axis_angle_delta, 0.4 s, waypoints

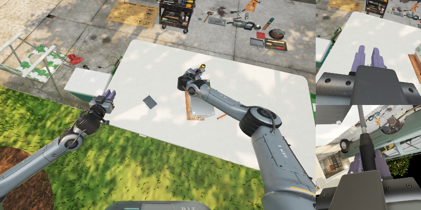R 705 -264 1097, 68 -59 -45, 71 68 18, 30. L 507 247 1187, 89 -16 -42, -18 -98 0, 18. Base. Head 0 69. Camera 216 0 1758, 36 0 -93, 0 -100 0

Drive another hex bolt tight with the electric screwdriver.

right position: 0.8 -0.1 2.0; rotation: -0.29 0.96 0.03 3.7; gripper: 0.0
left position: 0.0 0.0 0.0
head: -0.1 0.0
